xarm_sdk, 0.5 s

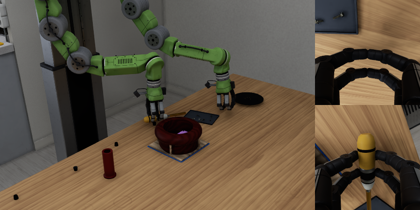R 375 81 49, 3 -4 -100, -88 48 -5, 22, tips 18 -20 145, 18 18 145, -18 19 145, -18 -19 145. L 565 371 37, 18 5 -98, -28 96 0, 0, tips 18 5 130, 18 -6 130, -18 -6 130, -18 6 130. Base. Camera 1526 -1045 883, -64 64 -43, 72 69 -4
right.set_servo_cartesian([375.0, 81.1, 48.5, -177.4, -1.2, -118.6])
right.set_gripper_position(148)
right.move_thumb(18.3, -19.8, 145.2)
right.move_index(18.4, 18.2, 145.0)
right.move_middle(-18.4, 18.6, 144.9)
right.move_ring(-18.4, -19.4, 145.3)
left.set_servo_cartesian([564.9, 370.6, 37.1, 179.9, 10.9, -163.6])
left.set_gripper_position(0)
left.move_thumb(18.1, 4.9, 129.8)
left.move_index(18.4, -5.6, 129.6)
left.move_middle(-18.4, -5.7, 130.3)
left.move_ring(-18.4, 5.7, 130.2)
base.move(0.0, 0.0, 0.0)

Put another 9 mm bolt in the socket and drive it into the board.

right.set_servo_cartesian([367.5, 84.1, 34.2, -179.5, -0.5, -120.1])
right.set_gripper_position(47)
right.move_thumb(18.2, 7.3, 131.3)
right.move_index(17.4, -20.9, 120.9)
right.move_middle(-19.4, -21.3, 119.9)
right.move_ring(-19.4, 20.6, 121.3)
left.set_servo_cartesian([564.8, 370.6, 37.1, 179.9, 10.9, -163.6])
left.move_thumb(18.1, -3.0, 124.6)
left.move_index(18.4, 6.6, 121.6)
left.move_middle(-18.4, 7.9, 121.8)
left.move_ring(-18.4, -7.9, 121.6)
base.move(-0.1, -0.1, 0.0)
